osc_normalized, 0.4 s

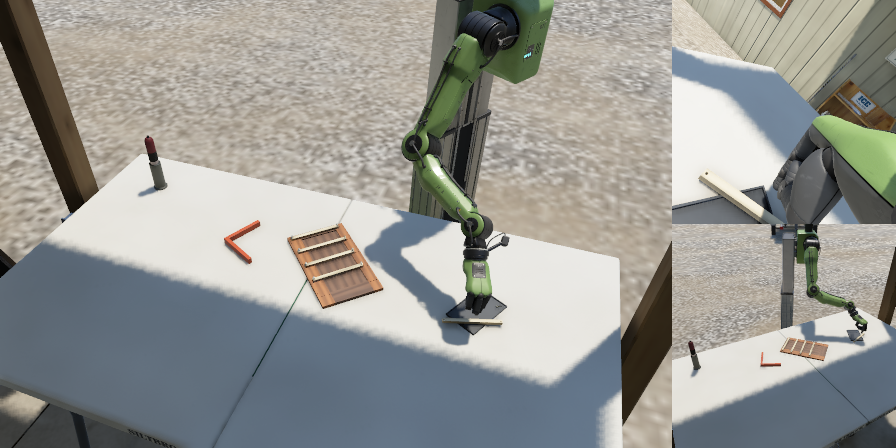R 455 -518 65, 9 -16 -98, 76 -63 17, 0, tips 21 44 81, 18 46 124, 6 43 74, -10 40 66. Base. Camera 994 -1402 1197, -60 47 -65, 62 78 -1

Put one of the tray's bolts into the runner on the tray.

[0.004, 0.223, -0.003, 0.043, 0.029, 0.024, 1.00, 0.000, 0.000, 0.000, -0.004, 0.008, 0.000, 0.000, 0.000, 0.000, 0.000, 0.000, 0.000, 0.000, 0.000, 0.000]
